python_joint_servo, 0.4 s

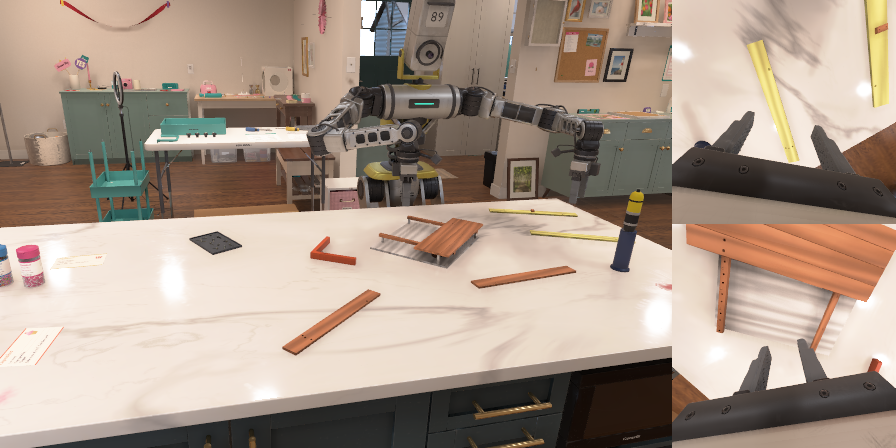R joints 64 42 -64 103 -108 101 -18, 444 -186 127, 1 1 -100, 95 -30 1, 38. L joints 74 53 -72 75 -100 92 55, 514 370 130, 0 0 -100, -58 81 0, 80. Torso joints 385. Base. Camera 1767 -745 559, -91 23 -34, 24 97 2
right.servo_j([1.113, 0.733, -1.114, 1.798, -1.878, 1.762, -0.306])
right.gripper.move(0.038)
left.servo_j([1.292, 0.934, -1.261, 1.306, -1.747, 1.608, 0.967])
left.gripper.move(0.080)
torso.move(0.385)
base.move(0.000, 0.000, 0.000)

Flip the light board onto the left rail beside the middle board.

right.servo_j([1.042, 0.962, -1.018, 1.958, -1.804, 1.776, 0.054])
left.servo_j([1.322, 0.822, -1.251, 1.005, -1.790, 1.595, 1.214])
